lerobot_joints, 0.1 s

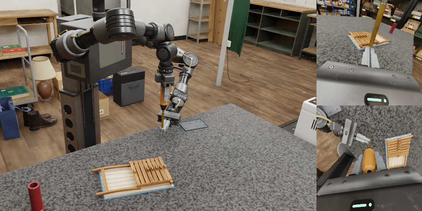R joints 117 12 -109 105 -70 21 -45, 490 -86 276, 1 0 -100, 73 -68 1, 31. L joints 67 21 -122 92 27 7 -115, 489 -76 100, 17 -97 -16, -99 -17 0, 2. Torso joints 733. Base. Camera 1045 -1163 829, -43 79 -44, 87 50 5
{"right_j1.pos": 116.6, "right_j2.pos": 11.6, "right_j3.pos": -109.3, "right_j4.pos": 104.8, "right_j5.pos": -70.0, "right_j6.pos": 21.5, "right_j7.pos": -44.7, "right_grip.pos": 28, "left_j1.pos": 66.9, "left_j2.pos": 21.4, "left_j3.pos": -122.2, "left_j4.pos": 92.3, "left_j5.pos": 27.0, "left_j6.pos": 6.6, "left_j7.pos": -114.7, "left_grip.pos": 2, "t1.pos": 733.4, "forward.pos": 0.0, "left.pos": 0.0, "turn_left.pos": 0.0}

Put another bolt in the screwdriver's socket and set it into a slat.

{"right_j1.pos": 116.5, "right_j2.pos": 11.4, "right_j3.pos": -109.4, "right_j4.pos": 104.0, "right_j5.pos": -70.0, "right_j6.pos": 21.8, "right_j7.pos": -45.3, "right_grip.pos": 0, "left_j1.pos": 66.9, "left_j2.pos": 21.5, "left_j3.pos": -122.2, "left_j4.pos": 92.3, "left_j5.pos": 27.1, "left_j6.pos": 6.7, "left_j7.pos": -114.7, "left_grip.pos": 3, "t1.pos": 733.4, "forward.pos": 0.0, "left.pos": 0.0, "turn_left.pos": 0.0}
